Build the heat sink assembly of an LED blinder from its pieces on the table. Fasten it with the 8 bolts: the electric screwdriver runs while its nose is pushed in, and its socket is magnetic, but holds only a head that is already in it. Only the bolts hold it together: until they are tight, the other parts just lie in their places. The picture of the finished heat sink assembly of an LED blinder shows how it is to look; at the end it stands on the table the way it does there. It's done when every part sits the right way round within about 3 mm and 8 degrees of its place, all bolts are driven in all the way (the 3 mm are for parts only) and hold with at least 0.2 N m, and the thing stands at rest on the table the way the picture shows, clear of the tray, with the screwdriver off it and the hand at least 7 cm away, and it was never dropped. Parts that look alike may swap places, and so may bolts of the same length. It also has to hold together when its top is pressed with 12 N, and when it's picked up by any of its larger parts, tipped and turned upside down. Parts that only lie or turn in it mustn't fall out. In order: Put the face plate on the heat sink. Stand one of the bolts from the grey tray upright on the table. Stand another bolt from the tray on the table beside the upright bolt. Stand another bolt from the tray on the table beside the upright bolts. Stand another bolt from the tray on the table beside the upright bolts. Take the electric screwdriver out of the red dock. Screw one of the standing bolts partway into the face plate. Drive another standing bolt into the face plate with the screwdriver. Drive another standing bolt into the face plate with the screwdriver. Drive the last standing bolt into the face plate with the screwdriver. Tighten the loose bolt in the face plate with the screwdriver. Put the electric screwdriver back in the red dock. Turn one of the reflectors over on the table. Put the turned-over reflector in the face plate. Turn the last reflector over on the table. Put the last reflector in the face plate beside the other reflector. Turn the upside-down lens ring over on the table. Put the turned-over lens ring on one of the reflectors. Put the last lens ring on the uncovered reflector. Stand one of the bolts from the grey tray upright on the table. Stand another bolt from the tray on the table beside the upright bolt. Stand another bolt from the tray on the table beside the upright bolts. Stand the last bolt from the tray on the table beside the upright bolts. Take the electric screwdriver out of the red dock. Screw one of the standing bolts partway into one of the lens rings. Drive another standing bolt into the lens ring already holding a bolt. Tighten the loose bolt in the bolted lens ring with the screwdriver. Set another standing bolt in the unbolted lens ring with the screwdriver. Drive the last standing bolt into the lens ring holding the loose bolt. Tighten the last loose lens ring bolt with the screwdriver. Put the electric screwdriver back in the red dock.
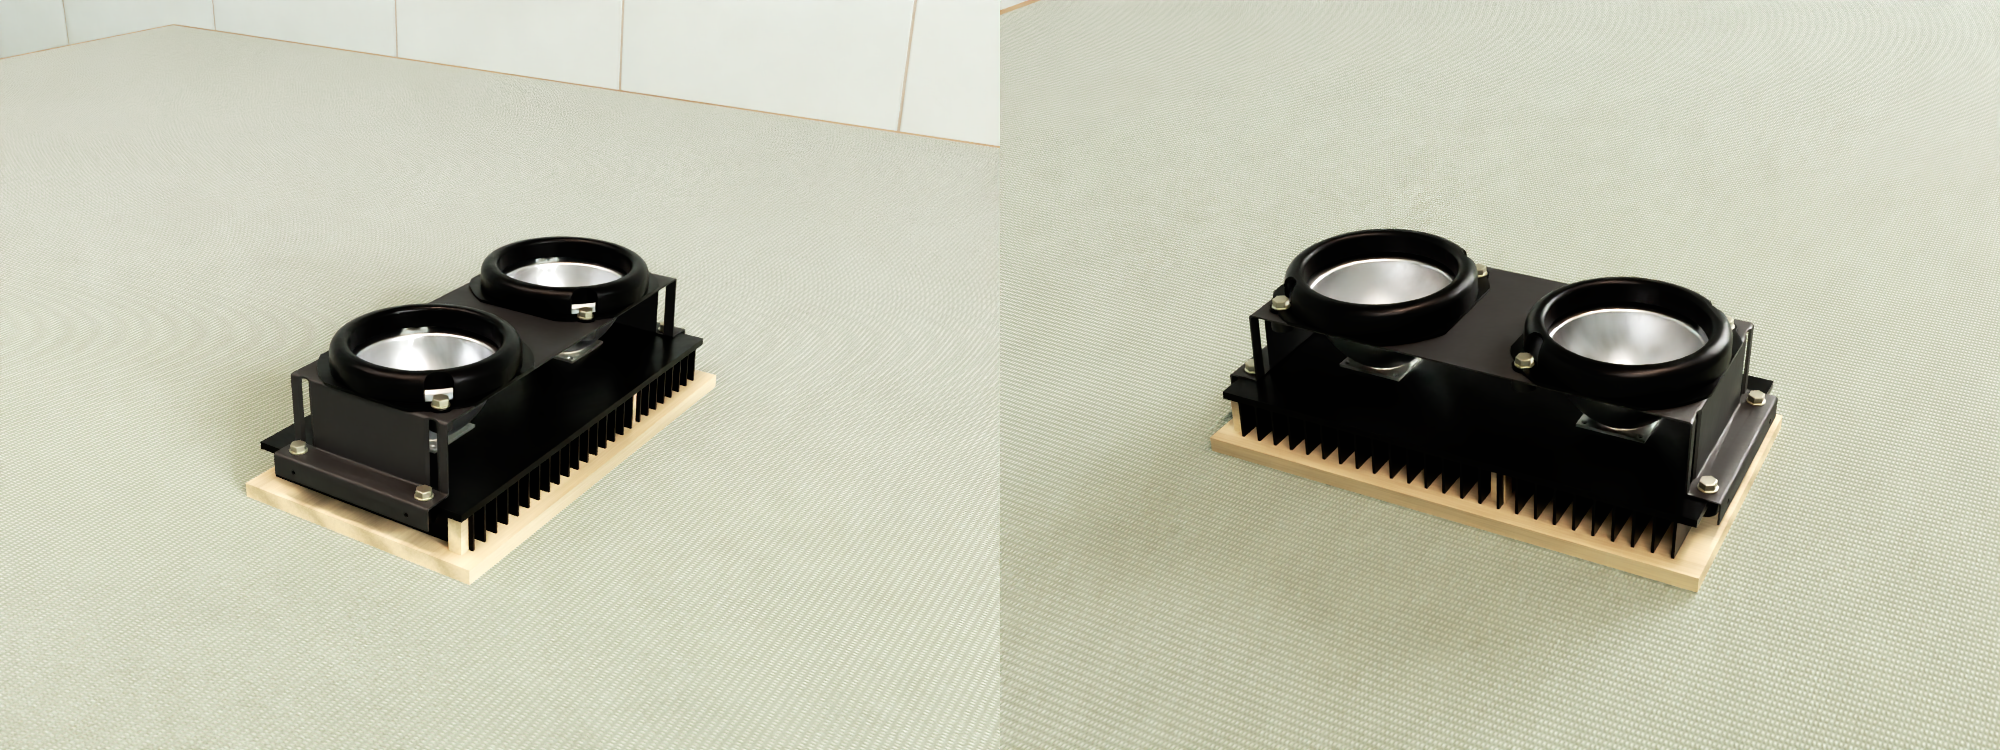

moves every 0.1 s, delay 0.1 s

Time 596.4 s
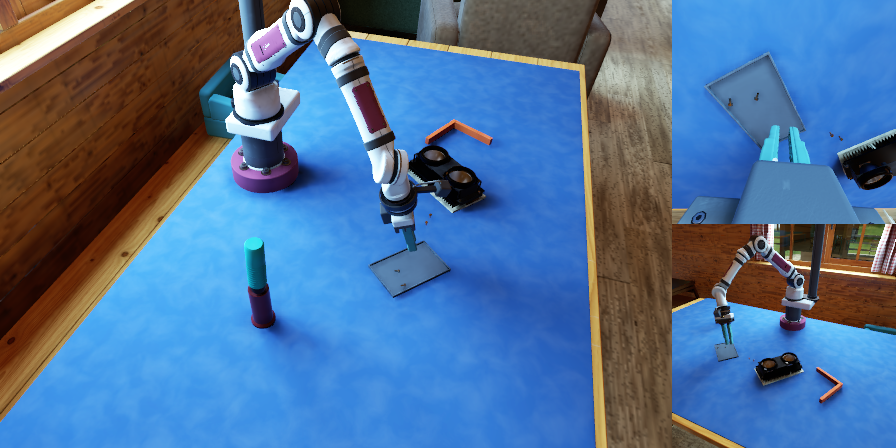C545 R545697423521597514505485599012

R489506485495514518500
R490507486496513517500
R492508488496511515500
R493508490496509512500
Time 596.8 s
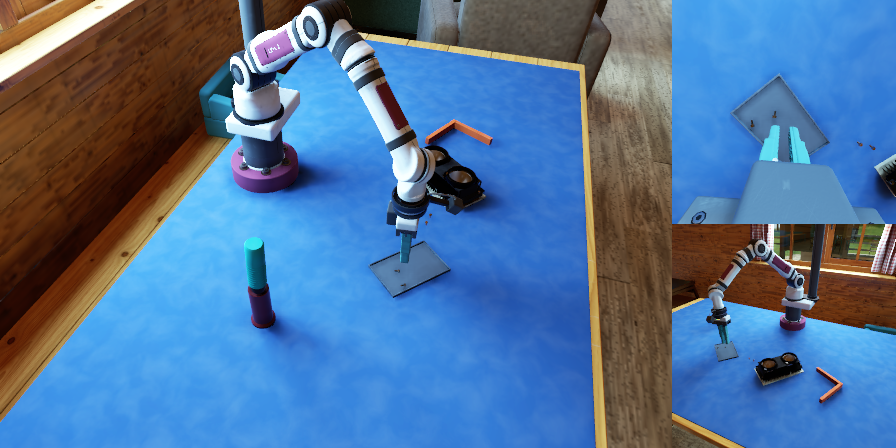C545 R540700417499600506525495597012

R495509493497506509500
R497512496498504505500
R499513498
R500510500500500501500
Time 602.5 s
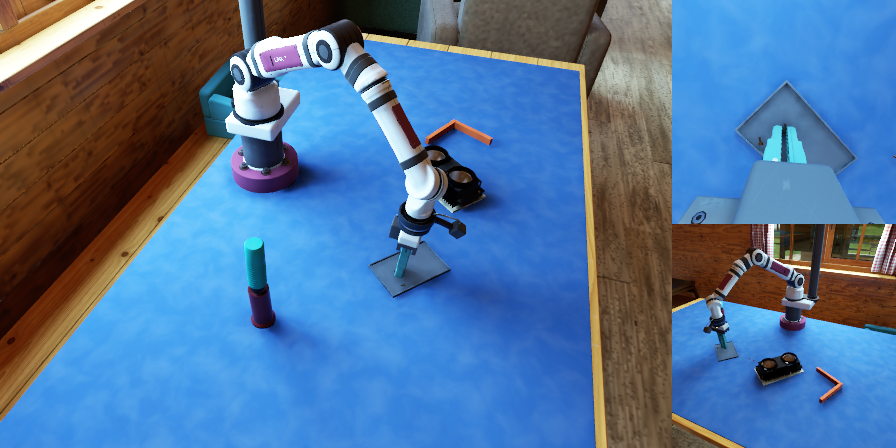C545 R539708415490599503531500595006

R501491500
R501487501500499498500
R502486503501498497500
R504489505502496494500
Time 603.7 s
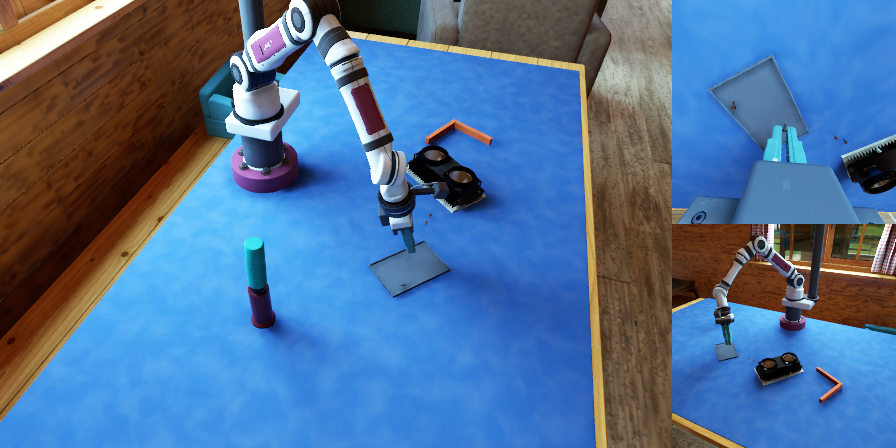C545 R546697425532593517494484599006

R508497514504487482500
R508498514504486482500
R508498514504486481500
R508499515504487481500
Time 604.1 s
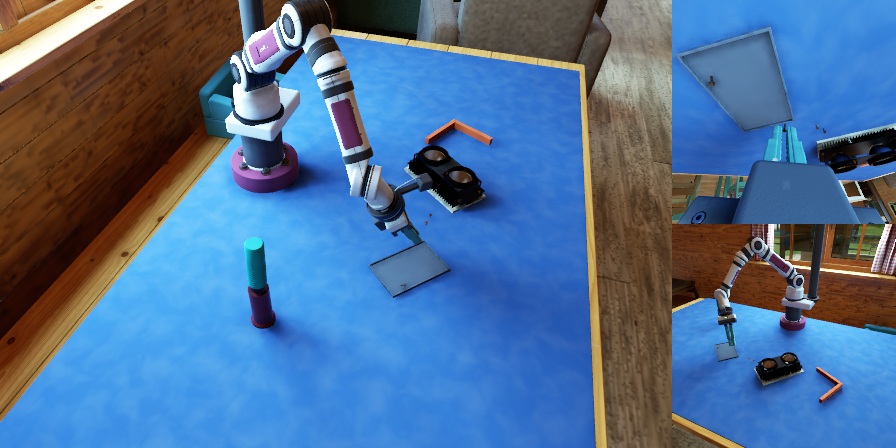C545 R550696431551581530471483594006

R508500515504487481500
R507501516505486481500
R506503516505486481500
R506504516504487482500
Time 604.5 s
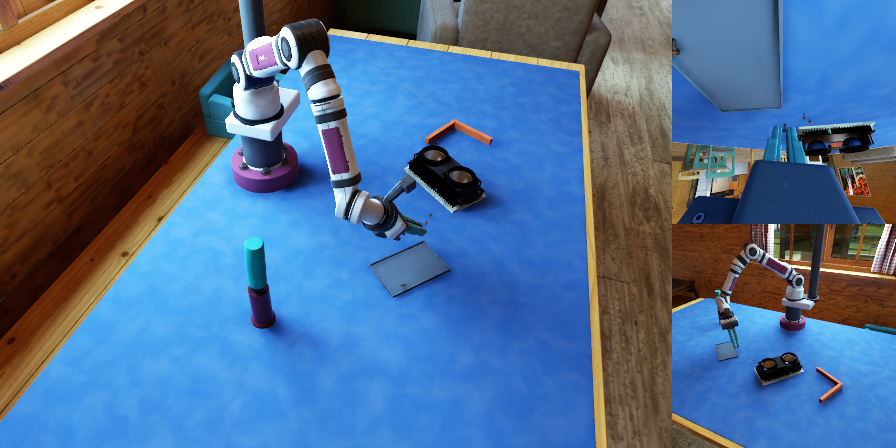C545 R553697438563563546449488585006

R506505515504487482500
R505506514504488483500
R504506512503489485500
R503507510503491488500
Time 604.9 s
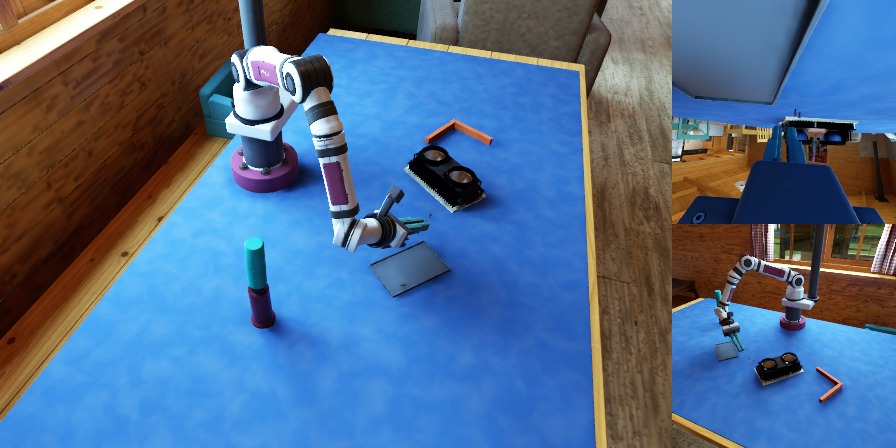C545 R555699444566544560433498575006

R502508507502494491500
R502510504501497494500
R501511502
R501510501
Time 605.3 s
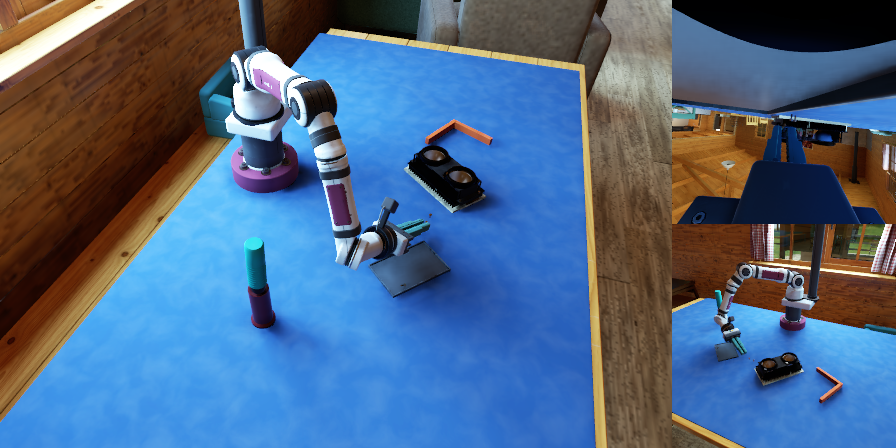C545 R556703446566536566429503570006

R500507500500500500500
R500504500
hold
hold
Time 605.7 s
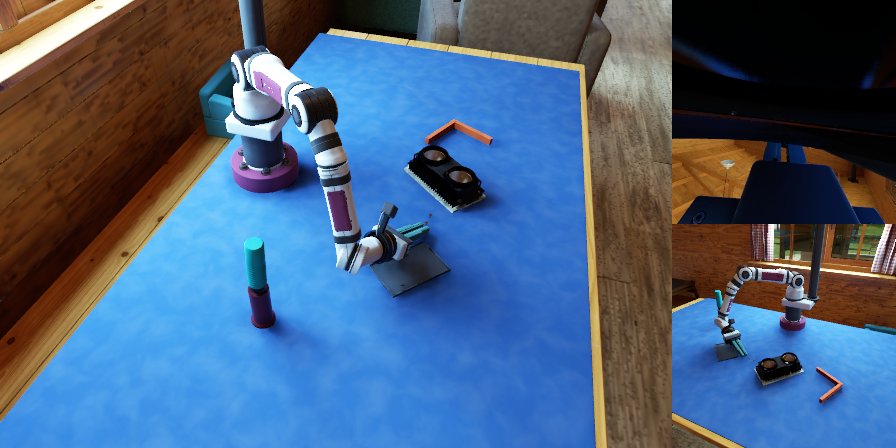C545 R556705446566536566429503570006

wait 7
R500501500
R500502499
R500502499
hold
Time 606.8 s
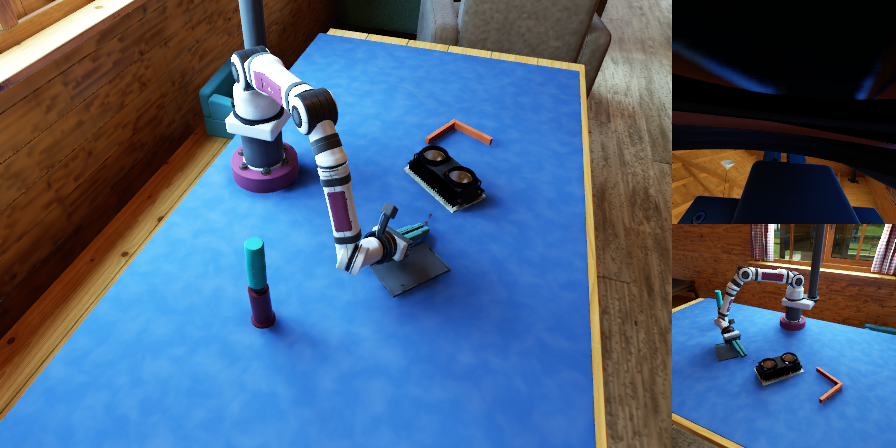C545 R556705446566536566429503570006

R500501500
R500501500500500500515
R500500500500500500506
hold
hold
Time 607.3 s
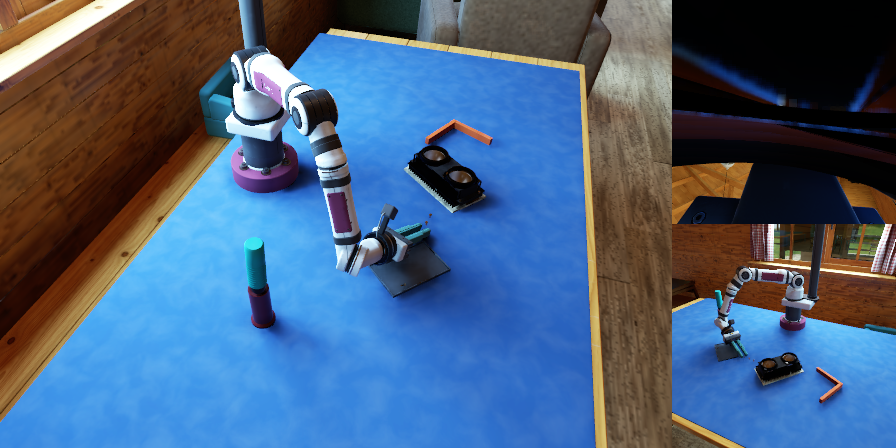C545 R556705446566536566429503570012

hold
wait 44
R500498501
R499494500
R497491498
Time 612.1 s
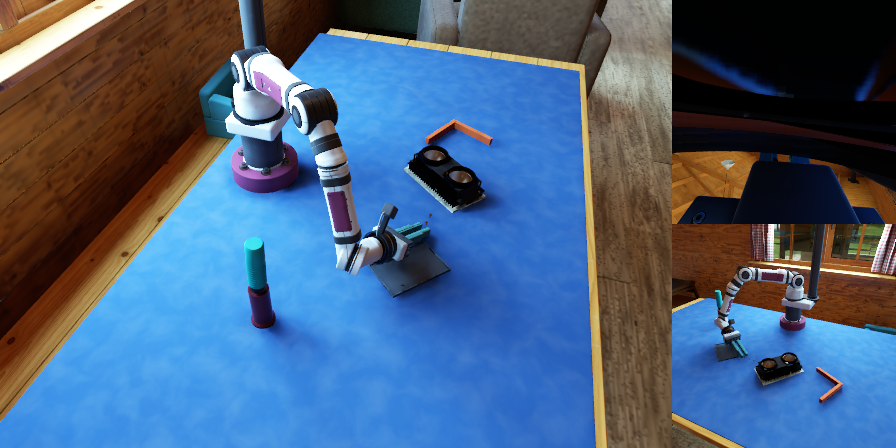C545 R556704446566536566429503570012

R496490496499499500500
R496490495497497500500
R496490494494494500504
R495491492491490500500
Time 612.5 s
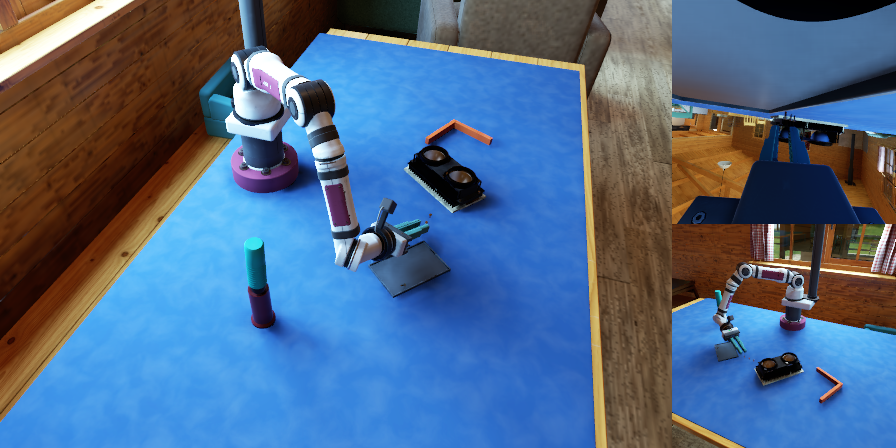C545 R554700444564539566426506567014

R494491489487486500500
R493491487484483500500
R493492485481481500500
R492494483480480500500
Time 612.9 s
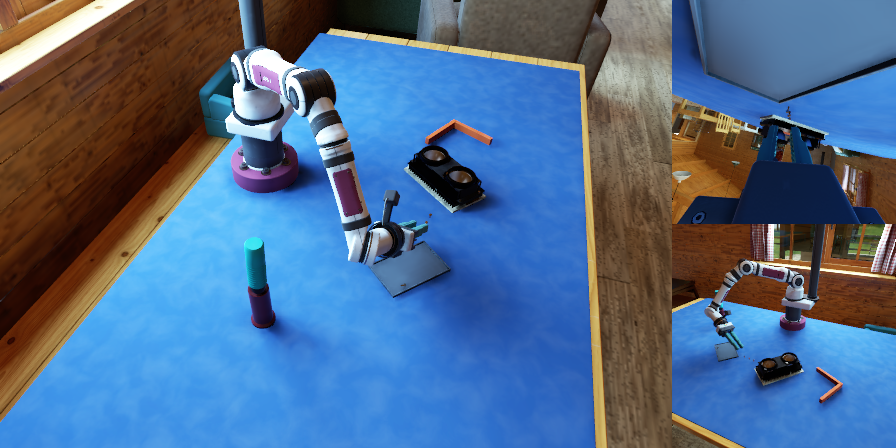C545 R551696439548555569413519545016

R492496482480479500500
R492498482480479501500
R492499481480479501500
R491499481480479500500
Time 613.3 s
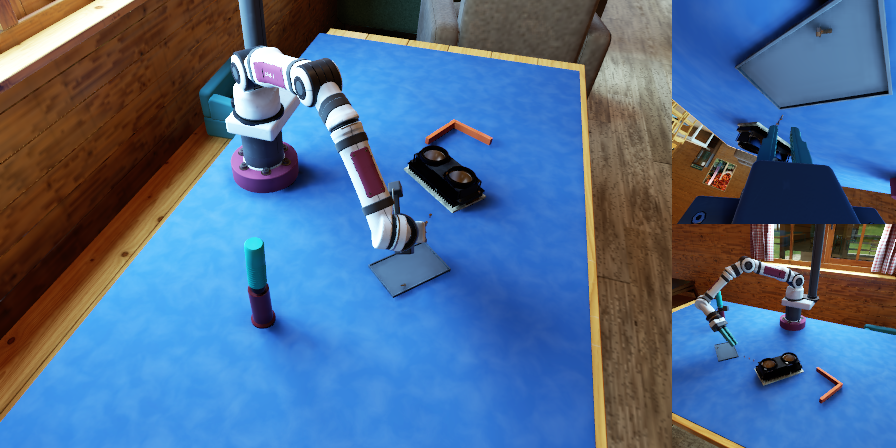C545 R547695431527574562404527510016

R491501481480479500500
R492502480479479500500
R493502479479479500500
R493502479480480500500
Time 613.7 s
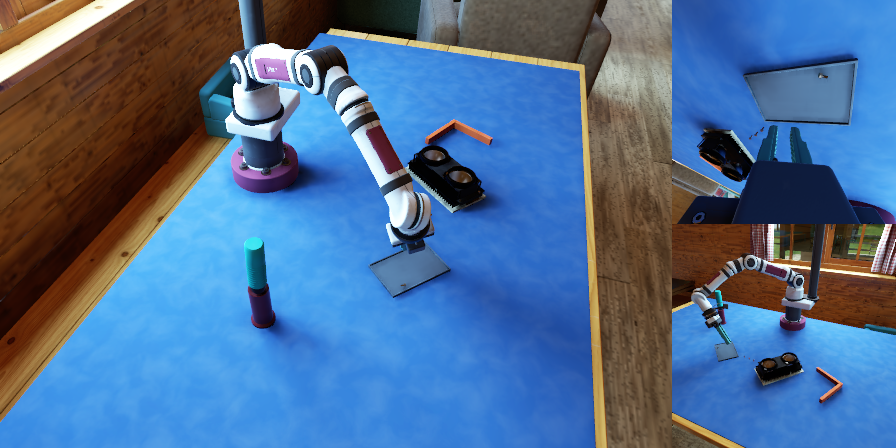C545 R544696423512589543407525473016

R493503478480480501500
R494505478479479501500
R495506479480480500500
R495507481482482500500
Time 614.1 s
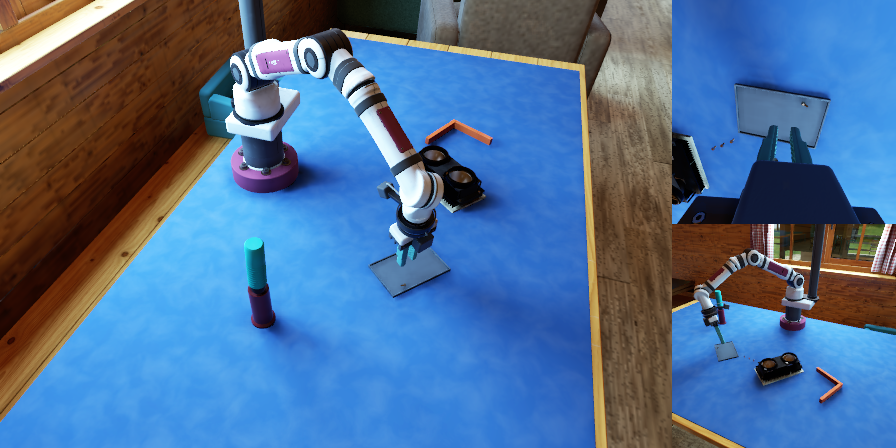C545 R541698414502598518420512442016

R496508484485485500500
R497509488488489500500
R497511491492493500500
R499512495496496500500
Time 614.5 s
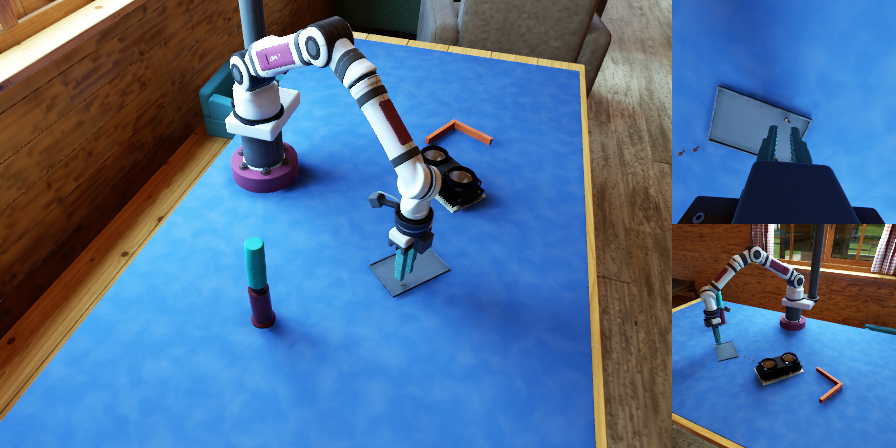C545 R539702408501600501431501428016

R500512498498498500500
R500509500
R500505500
R500502500
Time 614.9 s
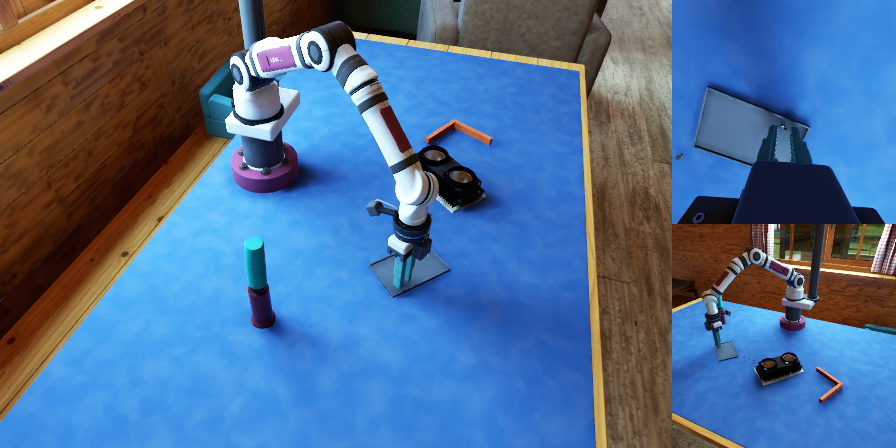C545 R539706408501600499432500426016

hold
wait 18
R500501500
R500502500
R500503500
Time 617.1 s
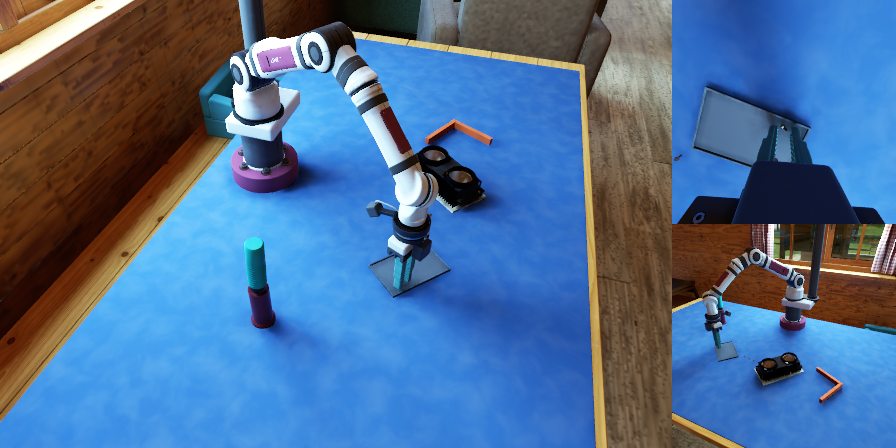C545 R539706408501600499432500426016

R500503500
R500502500
R501502500
R500503500
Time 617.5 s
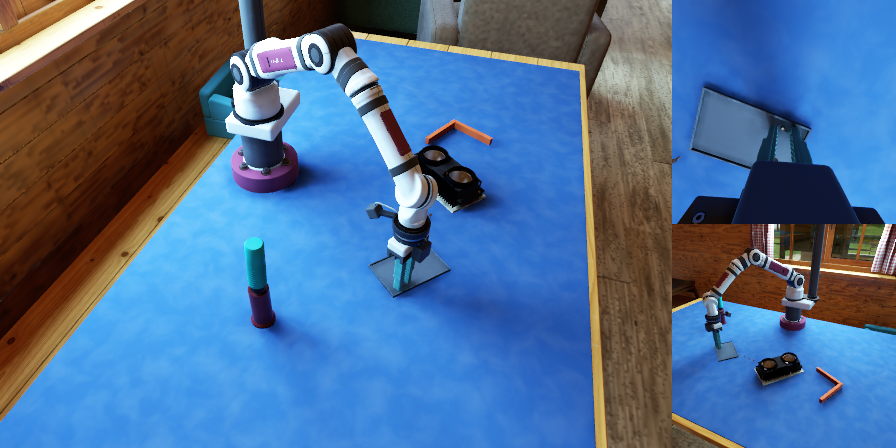C545 R539707408501600499432500426016

hold
R500502500
R500500500
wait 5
R500500500500500500484
hold
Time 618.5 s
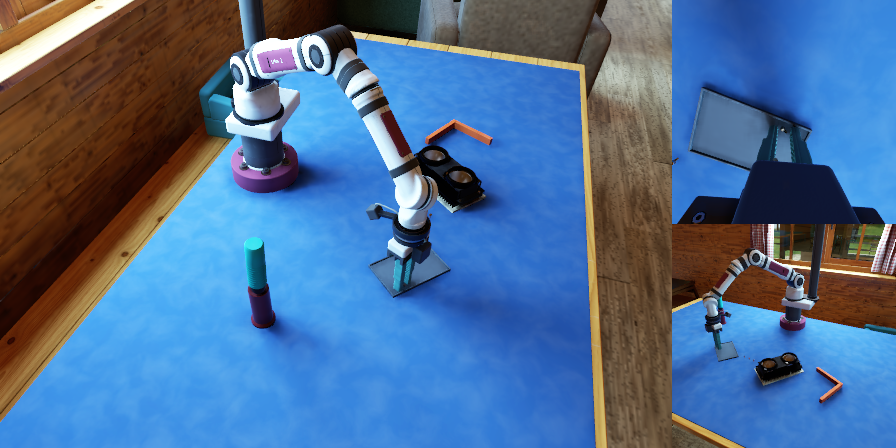C545 R539708408501600499432500426016

hold
hold
hold
hold
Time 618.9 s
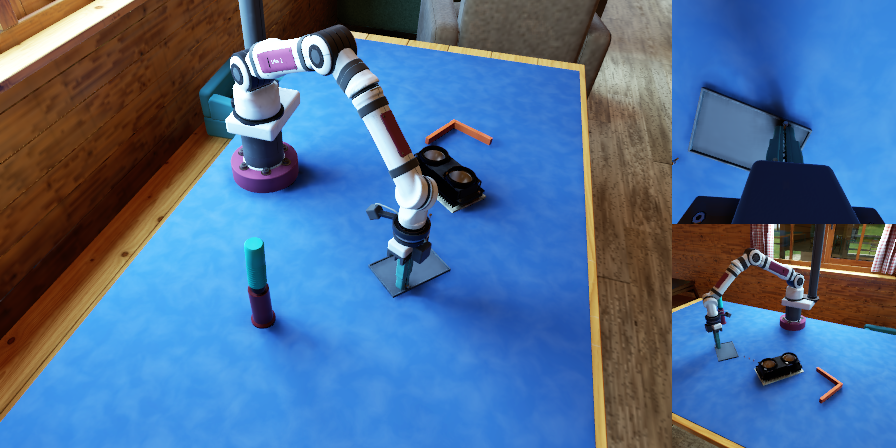C545 R539708408501600499432500426002

hold
hold
hold
hold
R500500500500500500514
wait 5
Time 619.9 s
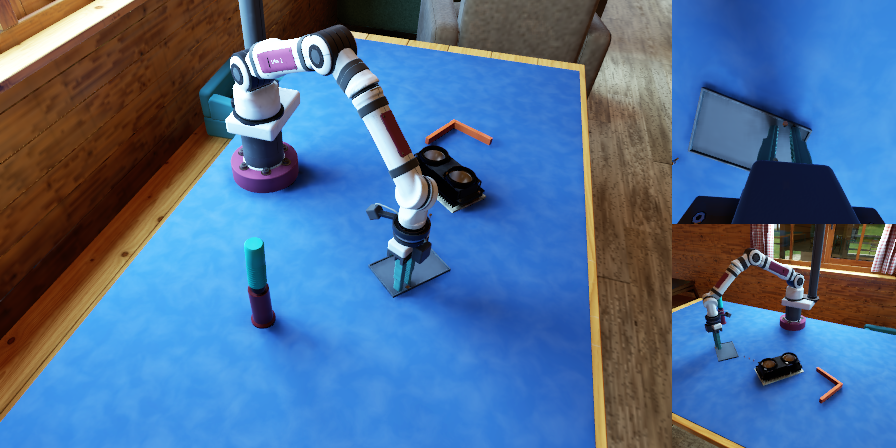C545 R539708408501600499432500426016

hold
hold
hold
hold
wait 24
